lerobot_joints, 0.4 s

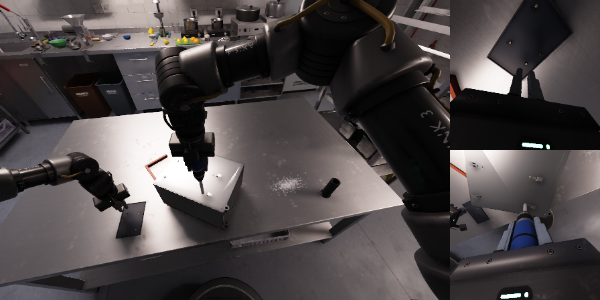R joints 115 -12 -106 91 -68 23 14, 446 80 1104, 1 0 -100, 0 -100 0, 37. L joints 68 55 -102 88 -59 -11 158, 459 442 801, 0 -1 -100, -61 80 0, 12. Torso joints 820. Base. Camera 130 0 1516, 68 0 -73, -1 -100 0
{"right_j1.pos": 115.1, "right_j2.pos": -12.3, "right_j3.pos": -106.4, "right_j4.pos": 90.8, "right_j5.pos": -68.0, "right_j6.pos": 23.5, "right_j7.pos": 13.8, "right_grip.pos": 33, "left_j1.pos": 67.9, "left_j2.pos": 55.0, "left_j3.pos": -101.9, "left_j4.pos": 87.7, "left_j5.pos": -59.1, "left_j6.pos": -11.2, "left_j7.pos": 158.3, "left_grip.pos": 11, "t1.pos": 819.8, "forward.pos": 0.0, "left.pos": 0.0, "turn_left.pos": 0.0}

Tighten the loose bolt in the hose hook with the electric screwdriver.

{"right_j1.pos": 114.7, "right_j2.pos": -12.3, "right_j3.pos": -106.5, "right_j4.pos": 90.6, "right_j5.pos": -67.9, "right_j6.pos": 23.5, "right_j7.pos": 14.0, "right_grip.pos": 0, "left_j1.pos": 67.9, "left_j2.pos": 55.0, "left_j3.pos": -101.9, "left_j4.pos": 87.7, "left_j5.pos": -59.2, "left_j6.pos": -11.2, "left_j7.pos": 158.3, "left_grip.pos": 11, "t1.pos": 819.6, "forward.pos": 0.0, "left.pos": 0.0, "turn_left.pos": 0.0}
